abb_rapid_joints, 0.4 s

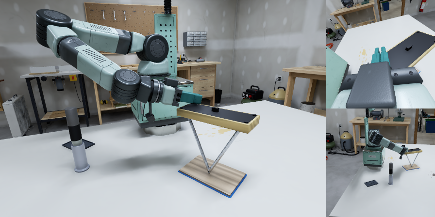R joints 80 77 62 130 7 38 -120, 319 19 223, 6 97 -26, 100 -6 0, 6. Camera 816 -258 370, -91 30 -30, 33 94 -4
MoveAbsJ [80.3,76.6,61.6,129.8,7.3,38.0,-120.4], vmax, fine, tool0;
g_MoveTo 6.0;

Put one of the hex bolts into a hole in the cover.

MoveAbsJ [81.4,81.6,60.9,127.8,7.4,41.1,-122.4], vmax, fine, tool0;
g_MoveTo 0.0;
